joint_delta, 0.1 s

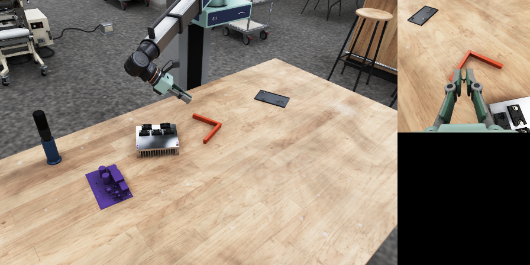R joints 61 79 184 184 50 -101 67, 557 -567 122, 50 63 -59, 78 -62 0, 8. Torso joints 685. Base. Camera 1339 -1187 723, -59 52 -61, 64 77 4

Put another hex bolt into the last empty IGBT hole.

R545488530530585472509492
